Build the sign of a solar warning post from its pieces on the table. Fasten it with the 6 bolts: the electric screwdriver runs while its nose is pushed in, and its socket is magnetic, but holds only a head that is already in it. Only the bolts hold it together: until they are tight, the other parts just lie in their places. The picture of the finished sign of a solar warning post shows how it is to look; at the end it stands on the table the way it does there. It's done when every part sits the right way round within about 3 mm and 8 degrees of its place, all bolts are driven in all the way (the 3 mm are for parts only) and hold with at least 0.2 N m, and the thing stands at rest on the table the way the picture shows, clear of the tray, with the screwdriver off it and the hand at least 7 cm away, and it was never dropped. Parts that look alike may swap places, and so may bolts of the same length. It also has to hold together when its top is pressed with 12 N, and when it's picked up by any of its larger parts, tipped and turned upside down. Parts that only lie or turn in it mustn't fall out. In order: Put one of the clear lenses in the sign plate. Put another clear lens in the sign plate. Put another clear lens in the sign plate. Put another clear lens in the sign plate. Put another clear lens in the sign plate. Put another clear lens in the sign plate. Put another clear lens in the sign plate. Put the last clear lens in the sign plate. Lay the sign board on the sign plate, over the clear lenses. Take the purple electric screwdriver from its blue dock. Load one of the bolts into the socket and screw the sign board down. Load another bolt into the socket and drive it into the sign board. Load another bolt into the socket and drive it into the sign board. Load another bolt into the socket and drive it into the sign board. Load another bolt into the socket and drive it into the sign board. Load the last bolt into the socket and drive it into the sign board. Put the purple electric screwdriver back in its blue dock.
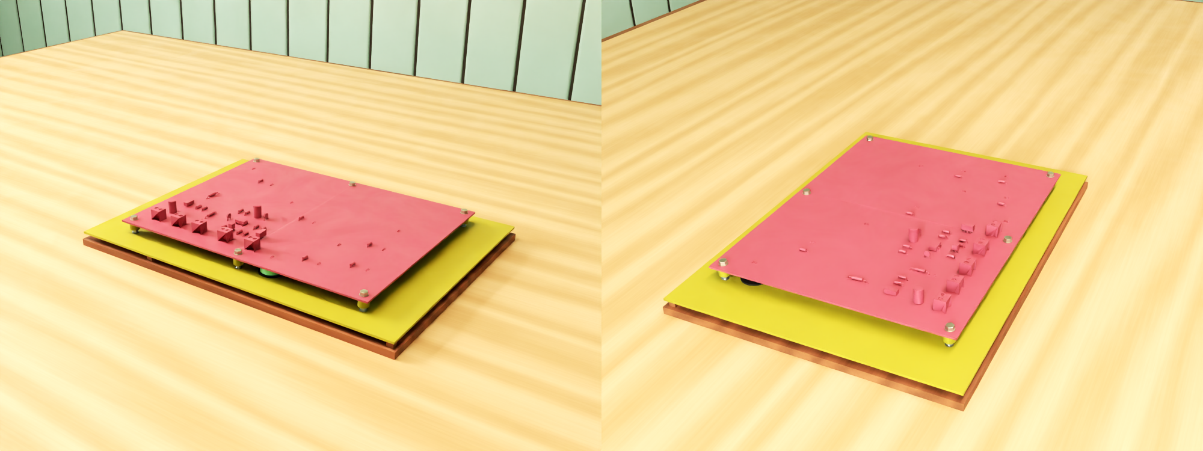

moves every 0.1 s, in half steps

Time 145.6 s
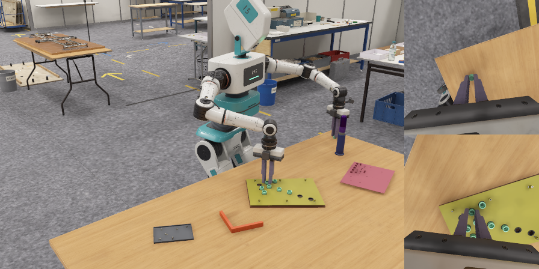C522 R570724651500600498589499454019e499640670 L689726788500600500547500412014e659644856

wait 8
R500506500500500500515
R500506500500500500508
hold
hold
hold
hold
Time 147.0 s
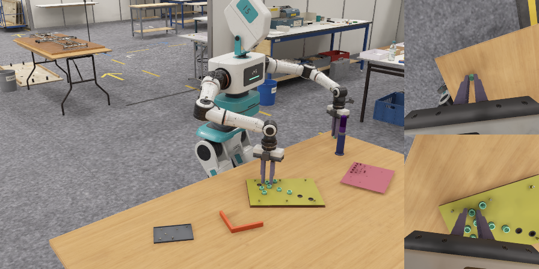C522 R570725651500600499589500454027e499641670 L689726788500600500547500412014e659644856

R500496500
R501484502 L500486500
R502466504502500499500 L497468499498500501500
R512458518511502494500 L484458488490498507500
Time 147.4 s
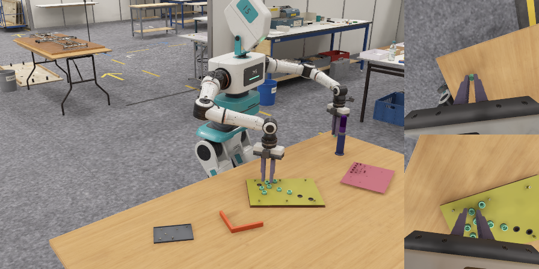C522 R570721651500600499589499454027e498639670 L689723788500600500547500412014e659643857

R525460539520502487500 L467458472483494516500
R535466552525504482500 L458466464479492520500
R539474556528504480500 L454474461476490522500
R539476561528504480500 L455476463474490523500
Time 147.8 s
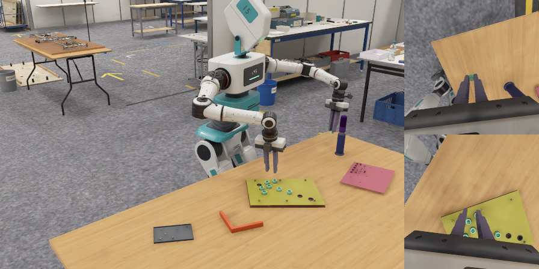C522 R577713662513598516587497451027e496639670 L680715781487598484552493415014e659643860

R538474562527504479500 L455474463474492523500
R538474562530502479500 L454474461474492523500
R538476559530502479504 L454472461475492525500
R538476559530504479500 L451472460477492524500
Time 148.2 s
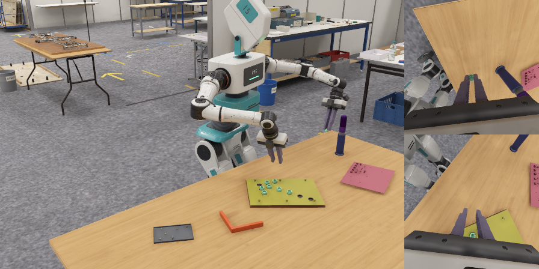C522 R586708676528589536585495448027e495640671 L670709772471589464559487421014e657645864

R538474559530504479505 L452472462477492524500
R538472559530504479500 L455474463475492525500
R538472559530502479503e501508502 L455474463476492527500
R539472556529502482500 L453472464477494526500
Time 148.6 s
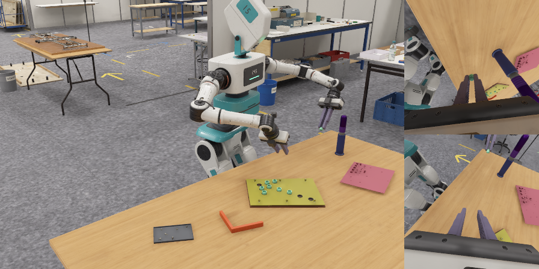C522 R594701689542573554583494445034e494642671 L659702763459574447567485427014e655648867

R539474556529502482500 L453470464477494526500
R537472557531502481500 L455470463477494528500
R536470555531502481500 L455470463476494527500
R536470554530502479500 L456470465477494526500
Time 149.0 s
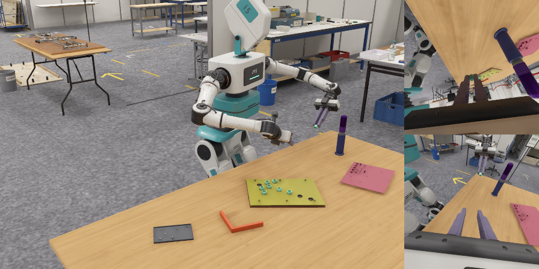C522 R603695702551553568581495442034e496647672 L649696755448554433573487433014e653652869

R536470554530502479505 L454470466478496527500
R536470554531502481500 L456470465478498527500e494526497
R535472556532502483500e516532505 L457470466478496527500
R534472555531502481500 L458468468478498527500
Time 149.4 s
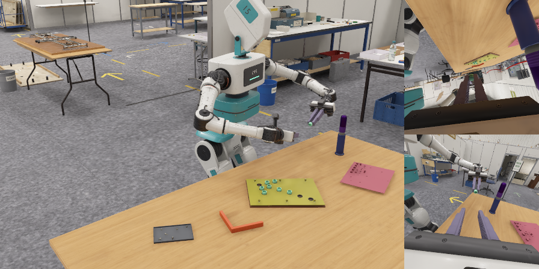C522 R611689714558527577580498440039e499654673 L639689747442530425577492437014e652659868

R536472554529502482497 L458468468478498527500
R538474554527500483500 L462470468478498527500
R539474556524500485500 L461472469480498527500
R535482552516500491500 L465480469485498519500
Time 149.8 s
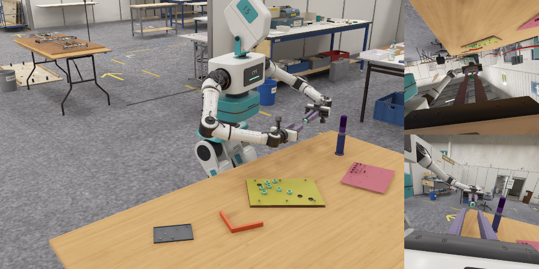C522 R619682726560503580580500440036e505664677 L630682740439505421579499439014e648668864

R530492543507500496500 L471490470491500509500
R525496534 L483498482
R521500530 L494500494
R514500517
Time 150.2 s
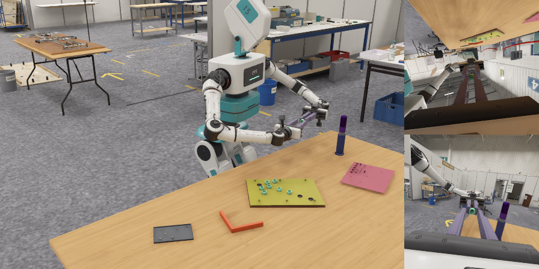C522 R625681735560500580580500440036e510668678 L626680736439500421579500439014e647671861

hold
R500502500
R500502500500502500464
R500500500
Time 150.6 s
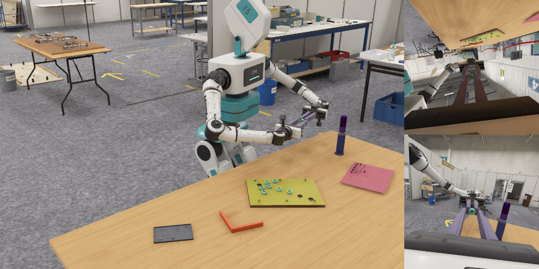C522 R626681735561500579579500439036e511668679 L626680736439500421579500439014e647671861

hold
hold
hold
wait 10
L502500499500500500514
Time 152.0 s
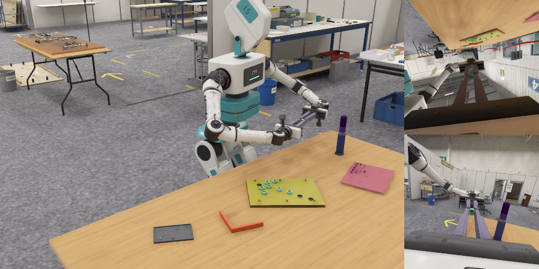C522 R626681735561500579579500439018e510668679 L626680736439500421579500439014e647671861

L502500499500500500512
hold
hold
hold
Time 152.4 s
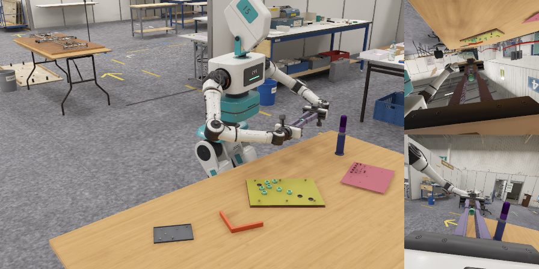C522 R626681735561500579579500439018e510668679 L626680736439500421579500439026e647671861

hold
R493500490 L505500509
R482502475498500501500 L518500525
R467510456491498505500 L535500545
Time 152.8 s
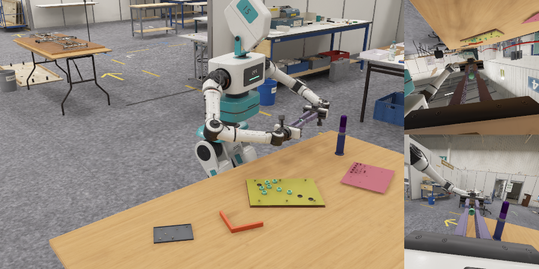C522 R624682733561501579579500439018e508667678 L628680739439500421579500439026e647670863

R453522439481498510500e464452479 L551500566
R445530427475498516500 L559500575
R441534425472496520500 L564500577
R442536422470496521500 L555500568e498476530
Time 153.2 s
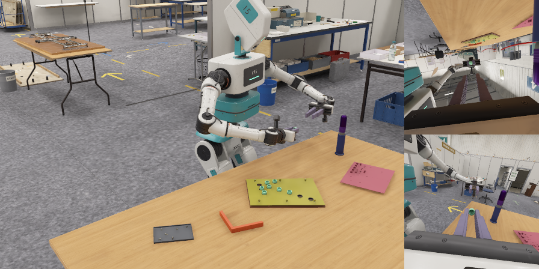C522 R612688718559521578580498440018e500656674 L641680754439500421579500439026e646666872

R441536420467496520500 L539500552
R438534422467496520500 L521500530
R437534420469496519500 L508500511
R437534416470496521500
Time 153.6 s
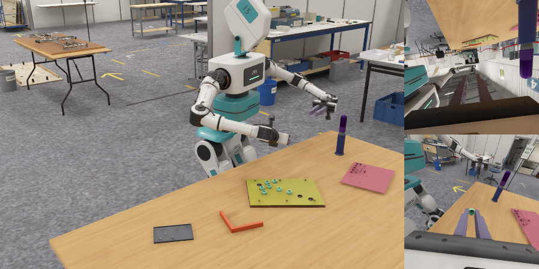C522 R598695700552548571582496443018e493647673 L647680762439500421579500439026e646663875

R438530415470494521500
R438528415468494521500
R439532417468496521500
R439532417469496519500
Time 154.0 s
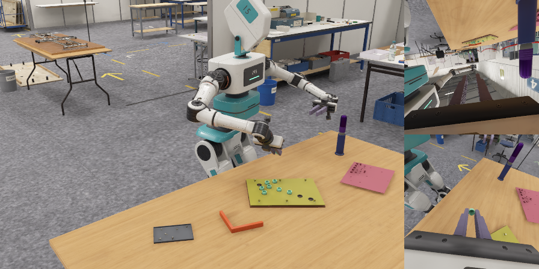C522 R584702680540570559585497447018e490643672 L647680762439500421579500439026e646663875

R439530417469494519500
R439530417470494521500e499482498
R437530416468494521500
R439532417470496521500
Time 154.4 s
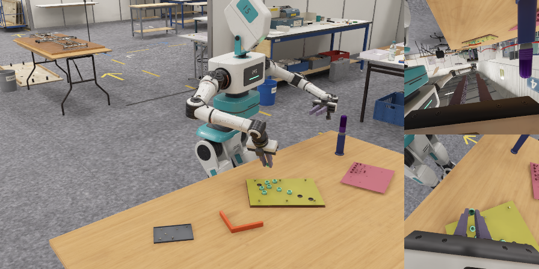C522 R570709661526587542587497451018e489639672 L647680762439500421579500439026e646663875

R443538419472496520500
R458540439479496516500
R477542469489498508500
R491534491495498503500
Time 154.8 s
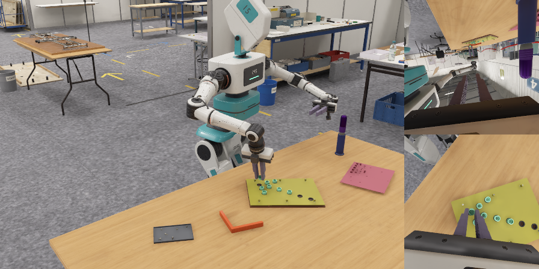C522 R561717648515595529589500453018e490640672 L647680762439500421579500439026e646663875

R497518499
hold
hold
hold
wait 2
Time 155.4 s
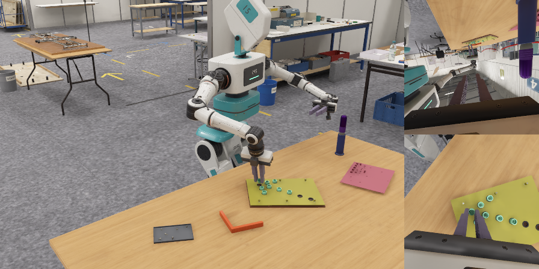C522 R561720648514595528589500454018e490640672 L647680762439500421579500439026e646663875

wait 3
R500506500
R500514500
R500516500
R500512500
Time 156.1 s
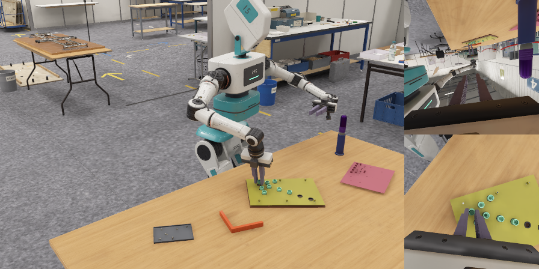C522 R560722648514595528589500454018e491641672 L647680762439500421579500439026e646663875

R500508500
R499506498
hold
R498506496
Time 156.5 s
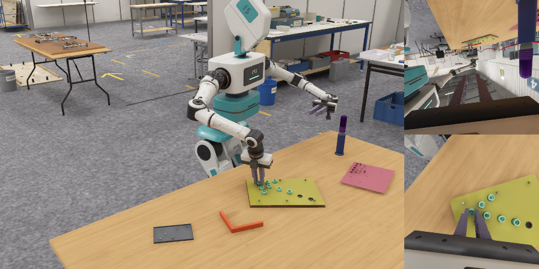C522 R560723648515595528589500454018e491642672 L647680762439500421579500439026e646663875

R497506495496500502500
R499506494493502504500
R498506496486500508500
R499506498477500512500
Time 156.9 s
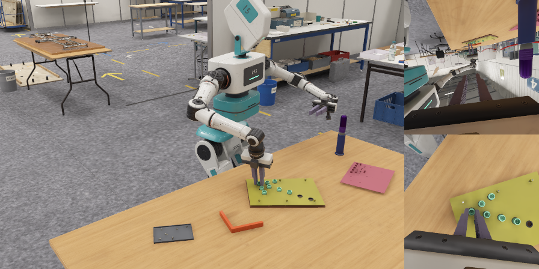C522 R560723648512597523589500454018e491641672 L647680762439500421579500439026e646663875

R500506500472500515500
R501506502472500515500
R501506502476500511500
R501508502483500507500
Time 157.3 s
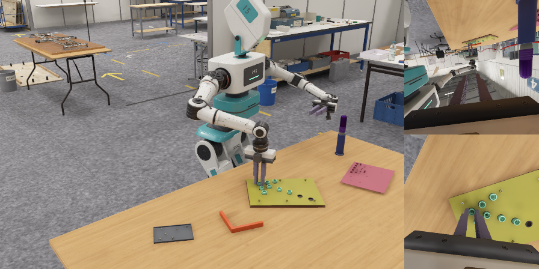C522 R560723648501600502589500454018e490640672 L647680762439500421579500439026e646663875

R501506502493500504500
hold
hold
hold
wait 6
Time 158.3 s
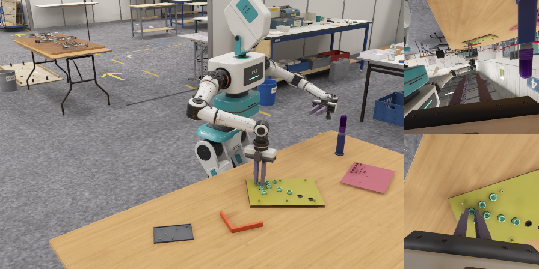C522 R560723648500600498589500454018e491640672 L647680762439500421579500439026e646663875

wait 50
R500506500
hold
hold
hold
hold
hold
hold
hold
hold
hold
hold
hold
hold
hold
hold
hold
hold
hold
hold
hold
hold
hold
hold
hold
hold
hold
hold
hold
hold
hold
hold
hold
hold
hold
hold
hold
hold
hold
hold
hold
hold
hold
hold
hold
hold
hold
hold
hold
hold
hold
R500506500500500500515
R500506500500500500508
hold
